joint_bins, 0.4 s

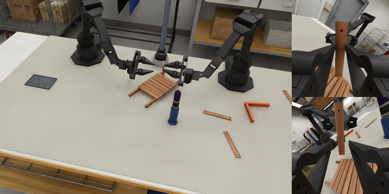R joints 49 18 122 131 59 -120, 287 -8 164, 1 100 -2, 86 -2 -52, 34. L joints 40 11 126 122 64 -115, 304 61 189, 0 -100 0, -87 0 50, 20. Camera 1261 138 887, -72 -12 -69, -21 98 4

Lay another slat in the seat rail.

137 141 110 134 126 125 133 128 128 128 128 128 128 58
